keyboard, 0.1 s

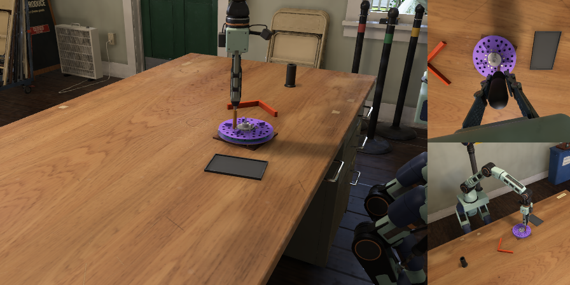R 65 363 1126, 0 100 0, -4 0 -100, 32. Base. Camera 509, 0 42 91, 100 -1 0

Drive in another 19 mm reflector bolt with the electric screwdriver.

> r1 x32
